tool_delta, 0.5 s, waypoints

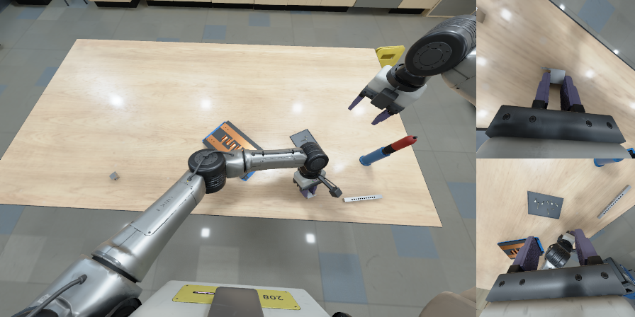R 358 363 285, 0 100 0, 72 0 -70, 62. L 267 618 108, 19 86 -47, -93 0 -37, 21. Base. Camera 642, 0 93 36, 100 0 0

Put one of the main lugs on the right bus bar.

R500500531500502500500 L504510459505496508479
